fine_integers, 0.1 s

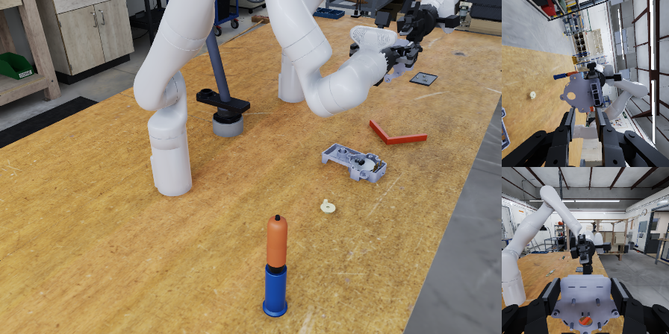R 487 -16 369, 0 100 0, 100 0 0, 70. L 489 102 355, 0 -99 -11, -22 -11 97, 30. Camera 751 -1003 692, -46 69 -56, 84 55 -1
48700,-1608,36892,-12107,-12063,-12141,7015,48856,10216,35478,16734,-1870,1609,3015

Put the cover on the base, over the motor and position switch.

48691,-1638,36885,-12111,-12073,-12136,6038,48947,10315,36531,16048,-707,676,3015
